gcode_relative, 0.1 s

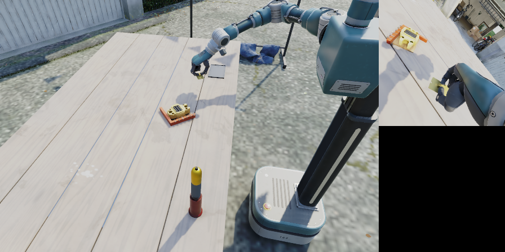R 598 -232 846, 3 0 -100, 91 42 3, 0, tips 18 35 106, 19 54 108, 6 44 67, -10 41 59, -21 41 53. Base. Camera 416 881 1538, 15 -71 -69, -98 -20 -1

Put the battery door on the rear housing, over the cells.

G91 G1 X6.9 Y21.5 Z1.0 A-0.2 B-0.1 C1.4 S0.0
